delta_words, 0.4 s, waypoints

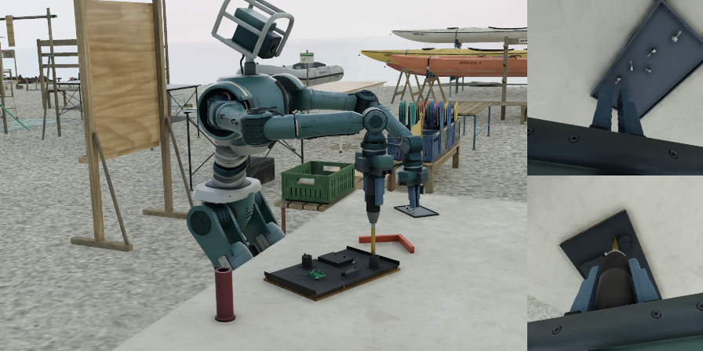R 277 423 1705, 0 100 0, 45 0 -89, 36. L 507 580 2249, 5 100 -5, 77 0 64, 9. Base. Camera 1379, -1 20 98, 100 3 0

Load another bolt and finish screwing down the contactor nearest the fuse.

R up 1 tipaway 0 close 36 L right 1 down 24 tipaway 0 open 1 B500500500
